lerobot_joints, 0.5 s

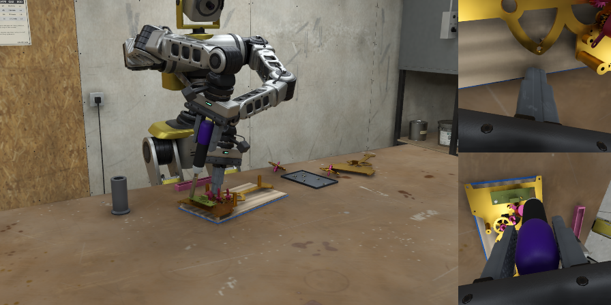R joints 100 13 -122 35 -61 101 80, 554 -226 183, -31 -12 -94, -84 -43 33, 39. L joints 71 -10 -93 58 -106 68 69, 456 -149 19, 7 -21 -98, -1 -98 21, 0. Torso joints 374. Base. Camera 1568 -702 450, -85 46 -25, 47 88 -1
{"right_j1.pos": 100.0, "right_j2.pos": 12.8, "right_j3.pos": -121.9, "right_j4.pos": 35.2, "right_j5.pos": -61.2, "right_j6.pos": 101.1, "right_j7.pos": 80.2, "right_grip.pos": 36, "left_j1.pos": 71.1, "left_j2.pos": -9.8, "left_j3.pos": -92.6, "left_j4.pos": 57.5, "left_j5.pos": -105.7, "left_j6.pos": 68.3, "left_j7.pos": 68.8, "left_grip.pos": 0, "t1.pos": 374.0, "forward.pos": 0.0, "left.pos": 0.0, "turn_left.pos": 0.0}

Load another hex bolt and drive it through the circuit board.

{"right_j1.pos": 99.1, "right_j2.pos": 12.4, "right_j3.pos": -121.9, "right_j4.pos": 34.1, "right_j5.pos": -61.3, "right_j6.pos": 100.9, "right_j7.pos": 79.6, "right_grip.pos": 35, "left_j1.pos": 69.4, "left_j2.pos": -10.5, "left_j3.pos": -93.4, "left_j4.pos": 54.9, "left_j5.pos": -105.8, "left_j6.pos": 67.2, "left_j7.pos": 67.5, "left_grip.pos": 0, "t1.pos": 372.7, "forward.pos": 0.1, "left.pos": 0.0, "turn_left.pos": 0.0}
